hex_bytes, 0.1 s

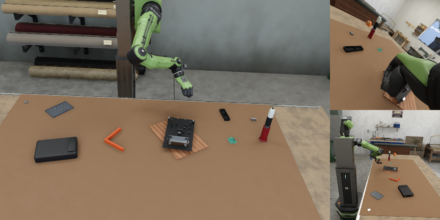R 186 1077 1568, 8 99 -15, 57 -17 -81, 0, tips 18 39 106, 19 51 108, 6 45 63, -10 43 56. Base. Camera 1953, 3 60 80, 100 -4 0

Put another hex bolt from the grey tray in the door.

7A183E81B7E37F687DFFF800800800800800800800800800800800800800800800
